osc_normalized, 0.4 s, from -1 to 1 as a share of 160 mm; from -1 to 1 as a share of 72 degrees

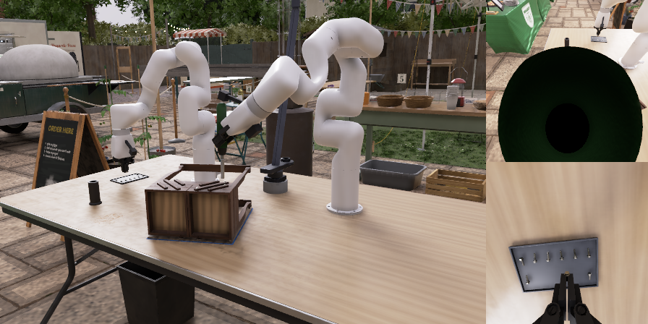R 228 -665 62, 0 1 -100, 98 -18 0, 2. L 478 135 308, 4 -77 -63, -100 -5 0, 29. Camera 1466 958 544, -77 -59 -23, -60 80 -3

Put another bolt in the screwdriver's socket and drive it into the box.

[0.277, 0.437, 0.134, 0.195, -0.004, 0.025, 1.00, 0.003, -0.484, 0.090, 0.004, 0.004, -0.026, 1.00]
